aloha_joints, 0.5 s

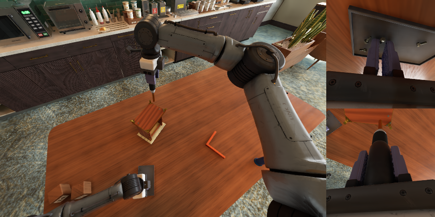R joints 106 31 -92 81 103 -98 4, 591 -169 454, 0 1 -100, 73 -69 0, 34. L joints 51 32 -102 118 50 -66 -18, 279 46 19, -9 -24 -97, 94 -35 0, 10. Torso joints 382. Base. Head -27 54. Camera 225 -33 762, 52 -27 -81, -45 -89 0
[0.895, 0.553, -1.777, 2.063, 0.866, -1.147, -0.311, 0.10, 1.849, 0.540, -1.598, 1.413, 1.792, -1.712, 0.071, 0.37, 0.382, 0.000, 0.000, 0.000, -0.471, 0.942]

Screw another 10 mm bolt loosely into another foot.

[0.894, 0.553, -1.776, 2.062, 0.866, -1.147, -0.310, 0.00, 1.850, 0.539, -1.598, 1.412, 1.792, -1.713, 0.070, 0.00, 0.382, 0.000, 0.000, 0.000, -0.473, 0.941]
